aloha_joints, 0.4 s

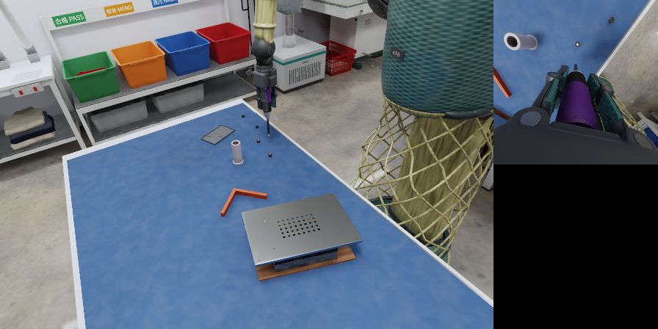R joints 138 10 -3 129 -35 -10 -86, 549 -289 213, -1 -1 -100, -93 -37 1, 34. Torso joints 765. Base. Camera 970 819 831, -21 -76 -61, -94 33 -9
[2.416, 0.174, -0.053, 2.256, -0.609, -0.181, -1.507, 0.31, 0.765, 0.000, 0.000, 0.000]

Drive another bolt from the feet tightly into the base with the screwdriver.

[2.419, 0.104, 0.126, 2.259, -0.758, -0.234, -1.664, 0.22, 0.765, 0.000, 0.000, 0.000]
